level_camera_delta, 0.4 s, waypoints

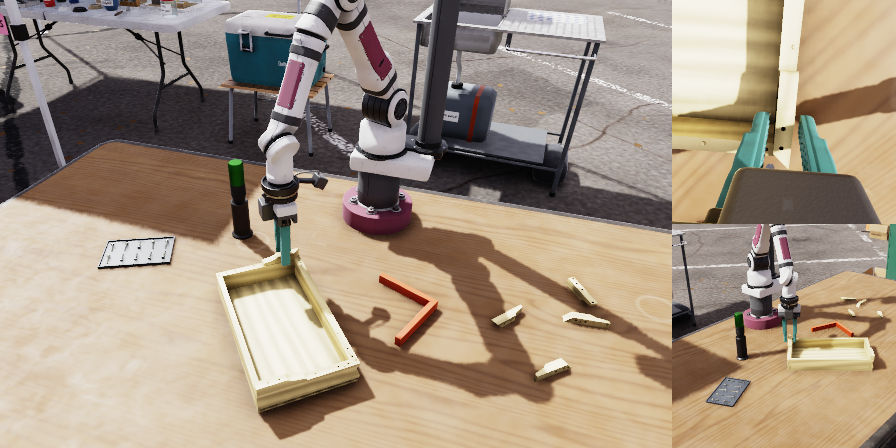R -95 629 815, -1 100 0, -38 -1 93, 24. Camera 688, 1 56 83, 100 -2 0

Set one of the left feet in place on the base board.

R500489500500500500500
